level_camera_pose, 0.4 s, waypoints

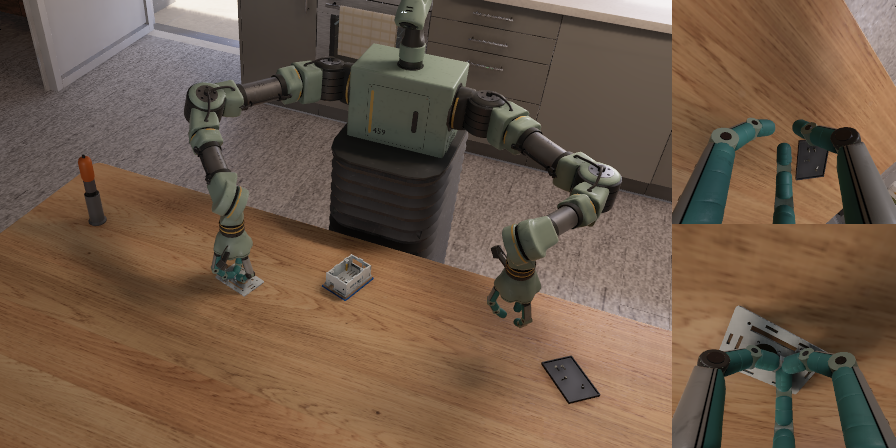R -205 1156 1257, 0 100 0, -77 0 64, 2, tips 0 -14 131, 5 3 132, -6 3 132. L 436 1053 1055, 14 98 15, 64 -20 74, 24, tips 0 20 147, 17 -10 146, -18 -10 146. Base. Camera 1158, 3 61 79, 100 -4 0
R449789564500600500423500564002t500500500i500500500m500500500 L609763514514598515564480574024t500500500i500500500m500500500 B500500500

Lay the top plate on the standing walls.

R450777564500600500423501564000t500506496i490494492m510494492 L609763514514598515564480574025
